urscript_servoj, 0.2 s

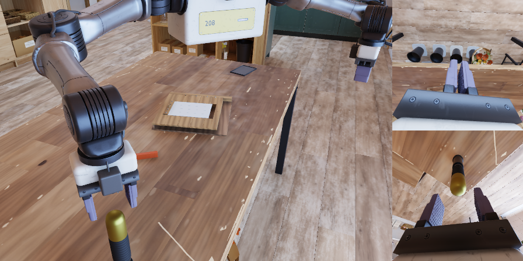R joints 77 55 -82 64 -96 86 7, 599 -505 265, 0 0 -100, -4 100 0, 58. L joints 48 66 -50 128 77 -100 90, 390 317 290, 1 0 -100, 56 -83 0, 7. Torso joints 420. Base. Camera 1029 -537 650, -78 35 -51, 41 91 0
servoj([1.3483, 0.9630, -1.4231, 1.1241, -1.6711, 1.4952, 0.1171]) # right
rq_move(99) # right
servoj([0.8298, 1.1475, -0.8768, 2.2422, 1.3455, -1.7417, 1.5648]) # left
rq_move(237) # left
set_torso([0.420])
set_base([0.000, 0.000, 0.0000])

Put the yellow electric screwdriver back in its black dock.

servoj([1.3833, 0.9700, -1.4145, 1.1328, -1.6675, 1.5396, 0.1187]) # right
rq_move(232) # left
